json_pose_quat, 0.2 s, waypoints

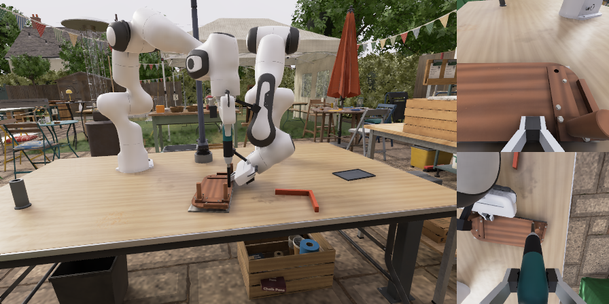R 555 64 257, 0 1 -100, 100 -6 0, 31. L 394 94 34, -21 -83 -52, -97 24 -1, 0. Camera 1301 -38 380, -96 13 -25, 14 99 -3
{"right": {"position": [0.555, 0.064, 0.257], "rotation": [0.004, -0.728, -0.685, -0.005], "gripper": 0.031}, "left": {"position": [0.394, 0.094, 0.034], "rotation": [0.383, 0.536, -0.689, 0.302], "gripper": 0.000}}

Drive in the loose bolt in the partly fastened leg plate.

{"right": {"position": [0.555, 0.064, 0.252], "gripper": 0.022}, "left": {"position": [0.393, 0.094, 0.029], "rotation": [0.382, 0.538, -0.690, 0.298]}}
